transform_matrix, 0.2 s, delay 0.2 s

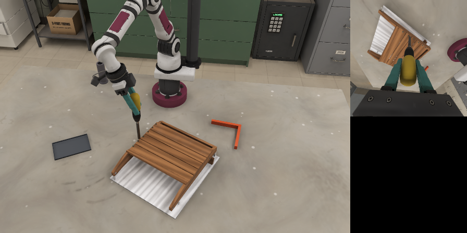R 376 -59 257, -3 34 -94, -100 -7 0, 35. Camera 1176 185 997, -72 -10 -69, -13 99 0
matrix: 0.063 -0.998 -0.027 0.376 -0.939 -0.068 0.337 -0.059 -0.338 0.004 -0.941 0.257; gripper: 0.035

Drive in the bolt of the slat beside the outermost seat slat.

matrix: 0.063 -0.998 -0.021 0.381 -0.939 -0.066 0.337 -0.062 -0.337 -0.002 -0.941 0.257; gripper: 0.026
